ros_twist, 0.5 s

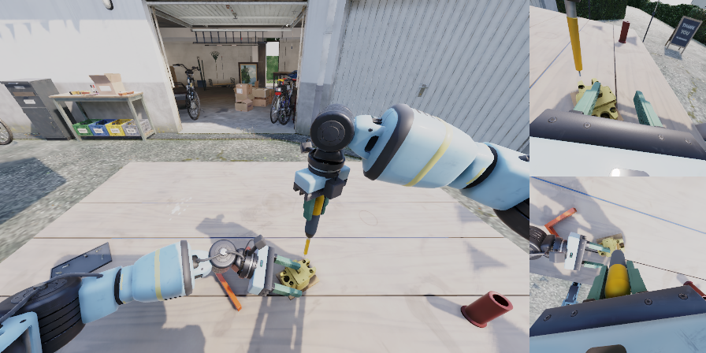R 513 -121 254, 0 0 -100, 48 -88 0, 31. L 446 -84 69, -11 -94 -32, -99 12 -2, 60. Base. Camera 204 0 564, 83 0 -56, 0 -100 0

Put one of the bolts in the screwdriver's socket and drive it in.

right_twist: {linear: {x: 0.000, y: -0.002, z: -0.038}, angular: {x: 0.00, y: 0.00, z: 0.00}}
right_gripper: {position: 0.000}
left_twist: {linear: {x: 0.000, y: 0.000, z: 0.000}, angular: {x: 0.00, y: 0.00, z: 0.00}}
left_gripper: {position: 0.060}
cmd_vel: {linear: {x: 0.000, y: 0.000}, angular: {z: 0.000}}
